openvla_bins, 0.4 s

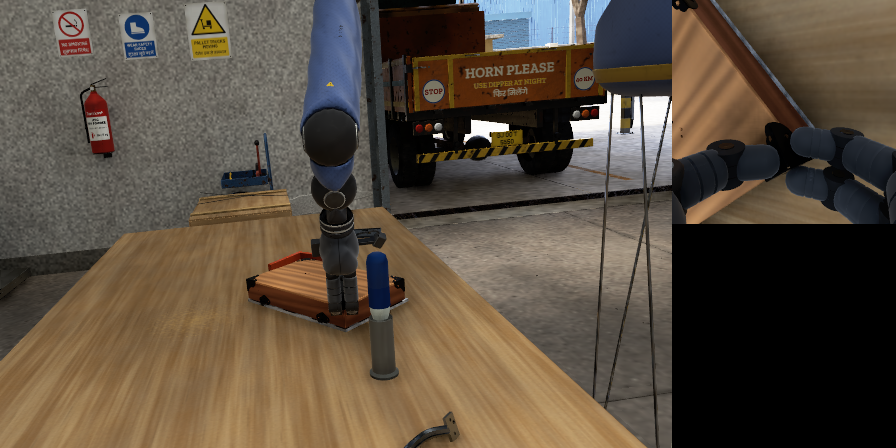R 15 149 1137, 7 80 60, 3 60 -80, 5, tips 0 -14 157, 15 14 160, -15 12 160. Base. Camera 1222, -8 -97 -23

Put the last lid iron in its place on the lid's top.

128 132 129 128 128 128 0 128 128 128 128 128 128 128 128 128 128 128 128
